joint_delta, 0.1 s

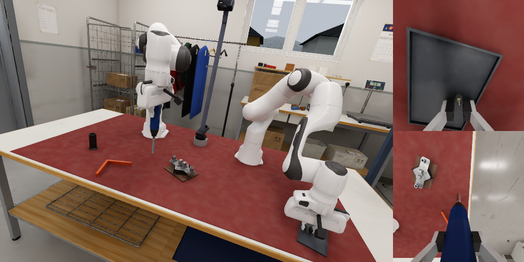R joints 27 15 3 94 -1 71 -60, 617 -47 363, 0 1 -100, 100 0 0, 34. L joints -49 37 19 121 -27 26 -191, 560 620 18, 0 0 -100, -2 -100 0, 12. Camera 1262 304 576, -90 -25 -35, -31 94 13

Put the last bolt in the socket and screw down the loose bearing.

R500500500499500502500490 L501503499499499499500500
